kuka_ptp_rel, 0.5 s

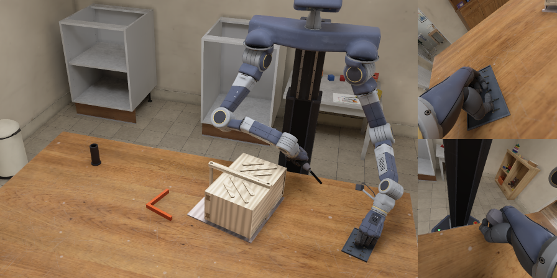R joints 23 40 -93 88 81 -88 -70, 213 1 89, -20 -19 -96, -78 63 4, 0, tips 35 63 103, 20 37 68, 6 36 68, -9 33 64, -22 31 61. L joints 68 30 -70 62 63 -45 -38, 519 303 -1, 2 -20 -98, -97 25 -7, 3, tips 18 -34 105, 18 -61 108, 6 -43 74, -10 -40 66, -22 -39 60. Torso joints 652. Base. Camera 1864 79 1230, -81 -23 -53, -28 96 2

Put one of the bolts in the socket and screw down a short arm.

R: PTP_REL {A1 0.06, A2 -0.02, A3 -0.05, A4 0.08, A5 -0.04, A6 0.01, A7 0.03}
R: SET_ring({ring_x -1.8, ring_y 0.1, ring_z -0.8})
L: PTP_REL {A1 0.21, A2 -0.04, A3 -0.05, A4 0.34, A5 -0.21, A6 -0.19, A7 0.20}
L: GRIP(0.0)
L: SET_thumb({thumb_x 0.3, thumb_y -4.6, thumb_z 0.4})
L: SET_index({index_x 1.0, index_y 7.4, index_z 0.1})
